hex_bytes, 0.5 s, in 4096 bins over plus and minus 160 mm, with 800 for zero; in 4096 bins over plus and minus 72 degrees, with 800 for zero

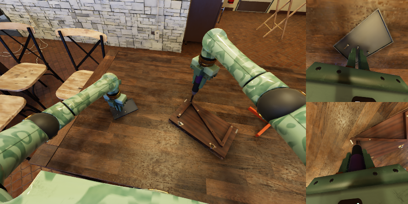R 219 439 450, 0 100 0, 58 0 -81, 33. L -194 606 417, 0 100 0, 93 0 -36, 9. Base. Camera 1394, 0 79 61, 100 0 0

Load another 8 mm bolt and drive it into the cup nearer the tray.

804808832800800800CAF804809882800800800E9A800800800
